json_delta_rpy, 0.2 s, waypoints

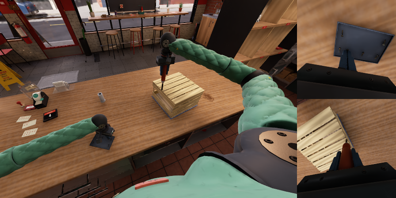R 703 -369 1107, 0 0 -100, 10 100 0, 30. L 551 115 775, 0 0 -100, 56 83 0, 2. Base. Head -21 46. Camera 137 -31 1524, 64 -25 -72, -36 -93 0

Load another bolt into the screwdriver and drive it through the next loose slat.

{"right": {"position": {"x": -0.2, "y": 0.1, "z": -2.4}, "rotation": {"roll": 0.8, "pitch": -0.2, "yaw": 0.0}, "grip": 0.19}, "left": {"position": {"x": -0.1, "y": 0.9, "z": -0.8}, "grip": 0.00}, "base": {"forward": 0.0, "left": -0.1, "turn_left": 0.0}}
